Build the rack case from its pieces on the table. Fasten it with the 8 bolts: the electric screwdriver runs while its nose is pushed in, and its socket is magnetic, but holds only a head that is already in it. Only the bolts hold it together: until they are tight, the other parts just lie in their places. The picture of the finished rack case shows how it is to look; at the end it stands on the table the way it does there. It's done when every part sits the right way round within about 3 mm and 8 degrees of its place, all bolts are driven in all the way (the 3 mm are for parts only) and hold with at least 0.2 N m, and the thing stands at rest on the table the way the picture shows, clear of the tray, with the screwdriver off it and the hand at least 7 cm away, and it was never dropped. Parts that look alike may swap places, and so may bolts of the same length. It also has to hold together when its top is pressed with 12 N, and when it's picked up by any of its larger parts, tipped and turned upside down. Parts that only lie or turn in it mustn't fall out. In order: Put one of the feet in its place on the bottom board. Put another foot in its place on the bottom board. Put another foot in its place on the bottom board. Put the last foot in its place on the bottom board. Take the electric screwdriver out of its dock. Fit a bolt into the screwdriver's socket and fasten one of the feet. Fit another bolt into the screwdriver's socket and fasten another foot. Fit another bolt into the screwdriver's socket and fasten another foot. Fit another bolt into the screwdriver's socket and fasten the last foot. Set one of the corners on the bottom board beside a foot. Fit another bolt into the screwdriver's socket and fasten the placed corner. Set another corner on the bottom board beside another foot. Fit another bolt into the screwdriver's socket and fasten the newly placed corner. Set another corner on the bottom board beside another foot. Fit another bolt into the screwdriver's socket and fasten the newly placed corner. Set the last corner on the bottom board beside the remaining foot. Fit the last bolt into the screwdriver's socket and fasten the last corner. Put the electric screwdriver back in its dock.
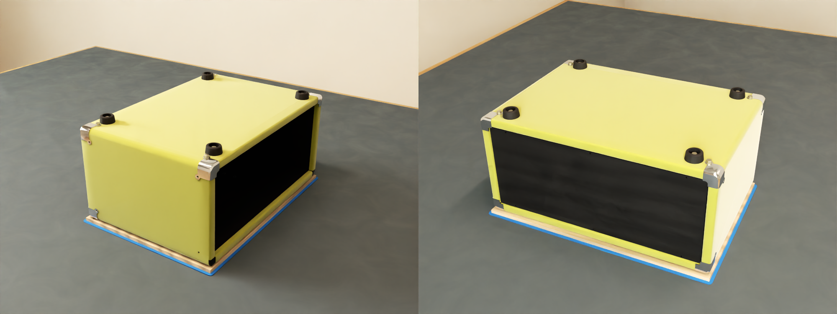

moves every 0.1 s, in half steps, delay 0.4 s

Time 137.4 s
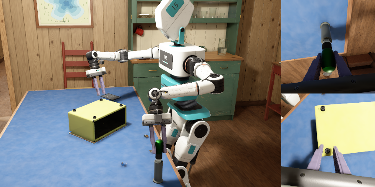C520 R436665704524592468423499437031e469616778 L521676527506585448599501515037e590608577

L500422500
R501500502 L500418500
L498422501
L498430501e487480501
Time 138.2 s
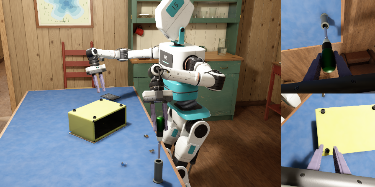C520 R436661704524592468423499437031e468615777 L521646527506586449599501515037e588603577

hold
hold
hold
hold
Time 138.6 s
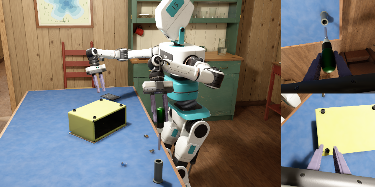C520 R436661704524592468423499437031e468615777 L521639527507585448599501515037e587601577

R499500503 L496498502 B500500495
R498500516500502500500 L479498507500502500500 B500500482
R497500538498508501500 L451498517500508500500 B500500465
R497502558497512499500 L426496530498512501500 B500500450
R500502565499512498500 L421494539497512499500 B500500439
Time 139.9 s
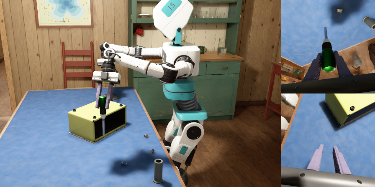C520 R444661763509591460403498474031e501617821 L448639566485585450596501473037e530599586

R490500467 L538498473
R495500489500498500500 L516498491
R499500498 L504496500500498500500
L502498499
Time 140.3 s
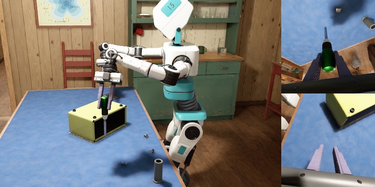C520 R441661754512591461405499467031e496616812 L458639558487585449598502479037e538601583

R499500498
hold
R500500500
hold
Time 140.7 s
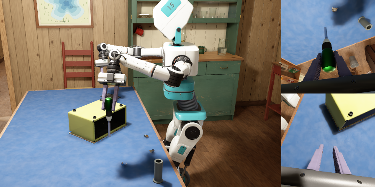C520 R441661753512591461406499467031e496616810 L460639557488585449598502481037e539602582

hold
hold
R500500500
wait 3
R501502506500500500497
R501504517500502500500
R504510533502506499500
R504516550502508499497
R504520570503512501500
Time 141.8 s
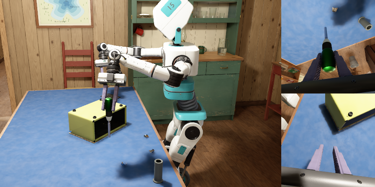C520 R440661752512591461406499467031e496616810 L460639557488585449598502481037e539602582

R505524583504514500497
R507524591504516498500
R507522593504516498497
R507524593504518500500
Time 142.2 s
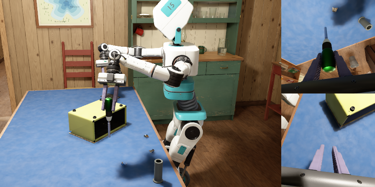C520 R441664761511592462404499471025e500618817 L460639557488585449598502481037e539602582

R507524593504518500497e538498542
R507524593506518499500
R506522593504518500497
R505524592504520500500
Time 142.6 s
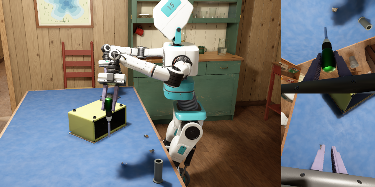C520 R443669781506593463401500483019e508620828 L460639557488585449598502481037e539602582

R505526592504520500497
R506528589504520500500
R506530589504522500500
R505536587504524500500
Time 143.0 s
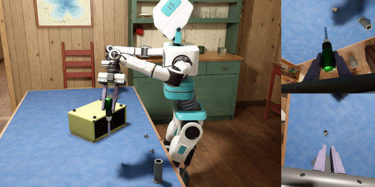C520 R444674801501594466400500498013e516620835 L460639557488585449598502481037e540601582

R504540585503524501500
R502544575503524503500e518502512
R503544562503522503503
R503538542503518501500
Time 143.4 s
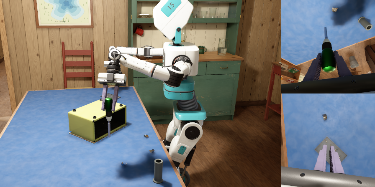C520 R445681821495595469401500514010e521621839 L460639557488585449598502481037e540601582

R501528528503512501500
R500518515503506501500
R501508506502504499503
R500502500500502500497
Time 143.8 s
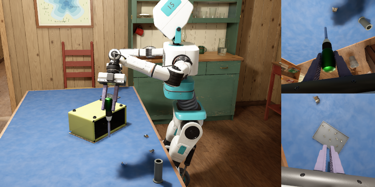C520 R446689835490595472404499529010e524622841 L460639557488585449598502481037e540601582

hold
hold
hold
hold
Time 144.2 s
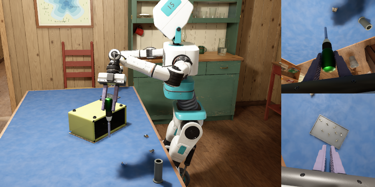C520 R447694838488596474407498536013e525623841 L460639557488585449598502481037e540601582

hold
hold
R501500502500500500503
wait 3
R500500500500500500497
hold
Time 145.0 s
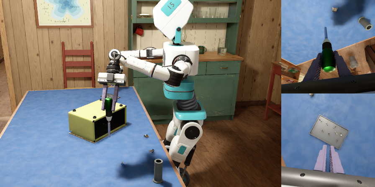C520 R446694838488596473407498535011e525623841 L460639557488585449598502481037e540601582

hold
hold
hold
hold
hold
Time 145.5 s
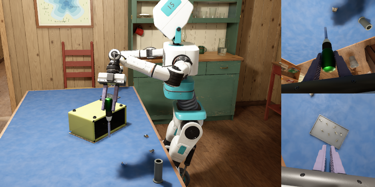C520 R446694838488596473407498536010e525623841 L460639557488585449598502481037e540601582

R502500499500500500503
hold
hold
R500500500500500500497
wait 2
R500500500500500500507
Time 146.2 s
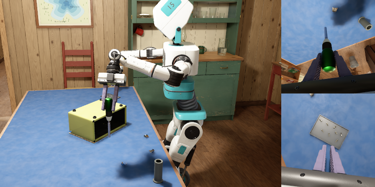C520 R447694838488596474407498536013e525623841 L460639557488585449598502481037e540601582

hold
hold
hold
hold
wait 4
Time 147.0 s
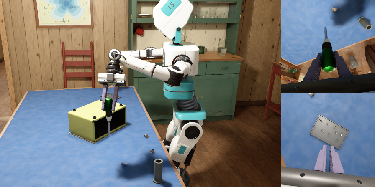C520 R447694838488596474407498536010e525623841 L460639557488585449598502481037e540601582

R500500500500500500503
hold
R499504498502496499500
R495510493506492499500
R492520486514486498497
R489530479524478496500
R487536475528472494500
R486538478530470494500
R488534483526474495500
R493526490518482497500
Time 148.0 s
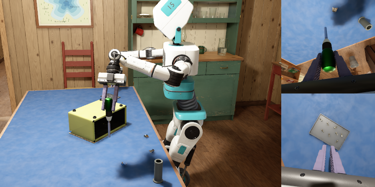C520 R445697836491598480404497527013e522624838 L460639557488585449598502481037e540601582

R498516496510490498500
hold
R500502500
hold
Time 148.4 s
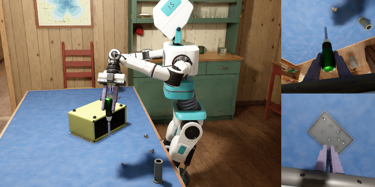C520 R442704832497600499400497507009e515627833 L460639557488585449598502481037e540601582

hold
hold
hold
hold
hold
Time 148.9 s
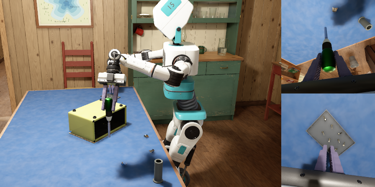C520 R442706831498600502400498504009e515627832 L460639557488585449598502481037e540601582

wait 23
R500502500
R500506496
R501510493
R500514491
R498516490
R499518492
R500518496
R501514497
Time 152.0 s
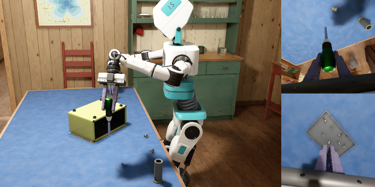C520 R442708830498600502400498504009e515628832 L460639557488585449598502481037e540601582

R501510497
R499508498
hold
R500504500
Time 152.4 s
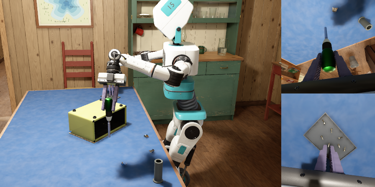C520 R442711829498600502400498504009e514630831 L460639557488585449598502481037e540601582

R500504500500500500497
hold
hold
hold
R501504502500500500497
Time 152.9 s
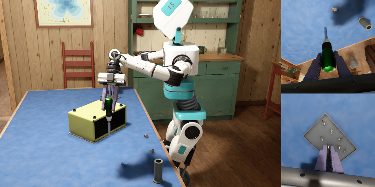C520 R442712828498600502400498504009e514630830 L460639557488585449598502481037e540601582

hold
hold
hold
hold
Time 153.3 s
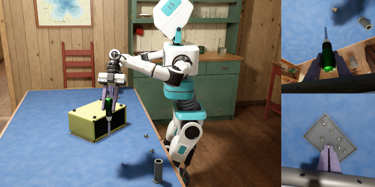C520 R442712828498600502400498504001e514630830 L460639557488585449598502481037e540601582

R501504502500500500505
hold
hold
hold
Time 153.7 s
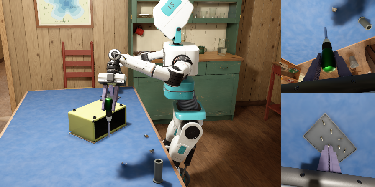C520 R442712828498600502400498504001e514630830 L460639557488585449598502481037e540601582

hold
hold
R503504501500500500505
R503502501
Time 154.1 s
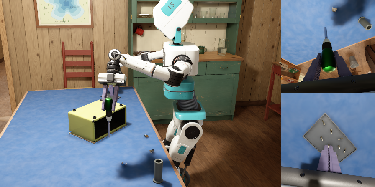C520 R442712828498600502400498504002e514630830 L460639557488585449598502481037e540601582

R503498501 L500496511500502500500
R502490499 L500494524502506499500
R500474489495500498500 L499488544504510498500
R501462478489498496500 L497484564504514498500
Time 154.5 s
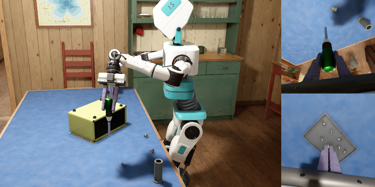C520 R442712828497600502400497504002e514630831 L460639557488585449598502481037e540601582

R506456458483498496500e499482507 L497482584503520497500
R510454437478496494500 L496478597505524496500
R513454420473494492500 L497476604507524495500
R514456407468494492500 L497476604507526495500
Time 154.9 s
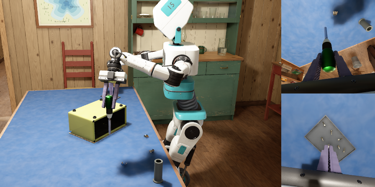C520 R442707826499600498400499503002e514628831 L460637566485586452596502474037e539601582

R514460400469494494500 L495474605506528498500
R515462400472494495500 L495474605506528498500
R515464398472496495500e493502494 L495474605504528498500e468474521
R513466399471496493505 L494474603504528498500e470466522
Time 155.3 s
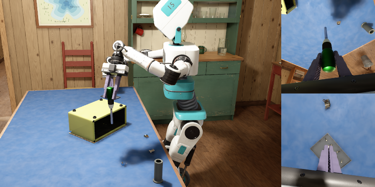C520 R445697809504598479400504499002e514626832 L459633589480588458590500456037e534599584

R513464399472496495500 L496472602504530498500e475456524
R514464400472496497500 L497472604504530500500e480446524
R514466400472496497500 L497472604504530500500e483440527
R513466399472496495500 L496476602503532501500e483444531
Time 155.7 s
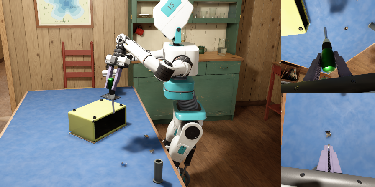C520 R448690787509591459400507494003e512627830 L457627612472590466578500438037e527594589

R511466399472496497500 L496478602503534501500
R512466401472496497500 L497478604501534502500
R514468400471496497500 L499478603502536504500e470472537
R514470400471496499500 L497482604501538506500
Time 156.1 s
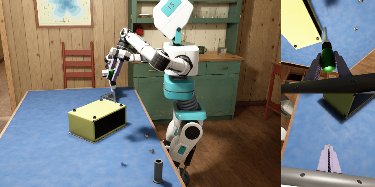C520 R451682765513580442401509489002e510630827 L456622635465590475561502421037e522582595

R513470399473498499500 L497486604501540506500
R513470399472498497500 L496494602499542507500
R513470399471498497500 L496500591498542510500e480490528
R513472399471498499500 L497508578498540510500
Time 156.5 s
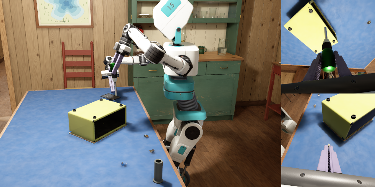C520 R453675743517566427402508484002e508635821 L455617659457589486538503407037e515575603

R513472399471498499500e490526461 L497510554499532507500
R511474399471498497500 L498512531500522504500
R512478401469498498500 L500506515499512503500
R512480401467500499500
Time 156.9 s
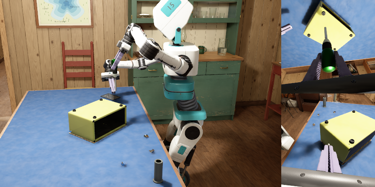C520 R456669721519549415402506481002e506642813 L455618680449586499507502400037e510574610

R511488410469500498500
R512494423471500499500
R510500443478500499500
R508502464487502499500
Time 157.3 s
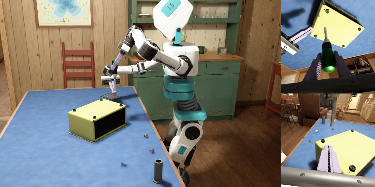C520 R459665698522527406402503478002e504649801 L455619685448585504496502400037e509575610

R505500482493500499500
R502500495
hold
hold
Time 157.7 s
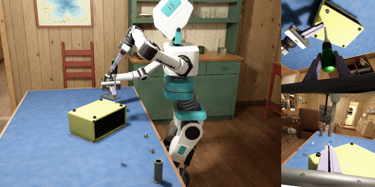C520 R461664685522511403402500478002e506656791 L455619685448585504496502400037e509575610

hold
hold
hold
hold
hold
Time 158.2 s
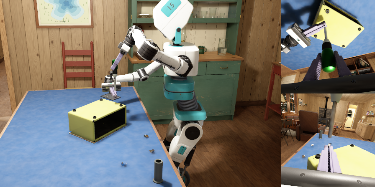C520 R461665684522510403403500478002e506656790 L455619685448585504496502400037e509575610

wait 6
L500504500
L499512498
L498520496
L500524496
L501522497
R500498500 L500516500
L500512500
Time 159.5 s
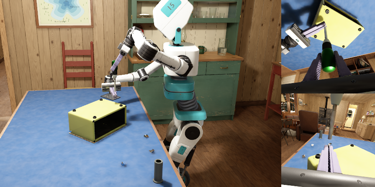C520 R461665684522510403403500478002e506656790 L454622685448585503496502400037e509576610

R500496500498500501500 L500510500
L502512499
L500512500
L500510500
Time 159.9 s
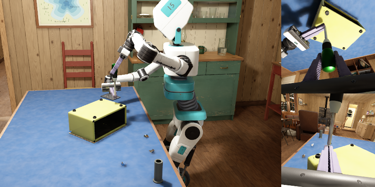C520 R461665685522511403403500478002e506656790 L454626684448585504496502400037e508578609

hold
hold
R502494499498500501500
hold
